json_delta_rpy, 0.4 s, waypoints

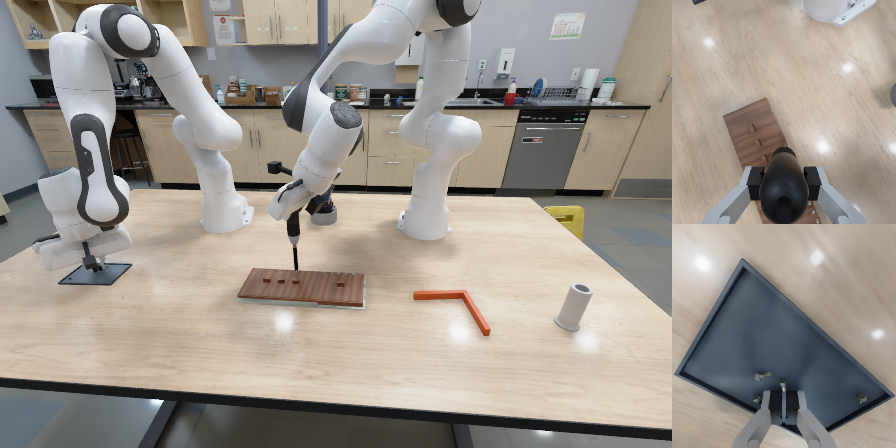R 373 -606 16, 0 0 -100, 68 -74 0, 3. L 358 -28 203, -22 -48 -85, -91 42 0, 33. Camera 1050 144 532, -88 -8 -46, -9 100 -1

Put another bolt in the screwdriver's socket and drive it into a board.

{"right": {"position": {"x": 0.0, "y": 0.0, "z": 0.1}, "grip": 0.00}, "left": {"position": {"x": 0.1, "y": 0.2, "z": 0.8}, "grip": 0.02}}
